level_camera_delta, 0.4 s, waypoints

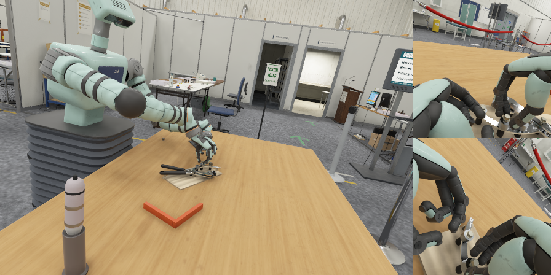R 37 400 927, 0 100 0, 94 0 -34, 11, tips 12 28 104, 20 52 105, 5 51 105. L 43 395 974, -39 50 -77, -89 0 46, 5, tips 15 -27 90, 15 -52 92, 5 -36 62. Base. Camera 449, 4 30 95, 99 -14 0

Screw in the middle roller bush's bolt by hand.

R501500499501433500501t500500500i500500500m500501500 L500500500500500500499t500500500i500500500m500500500 B500500500
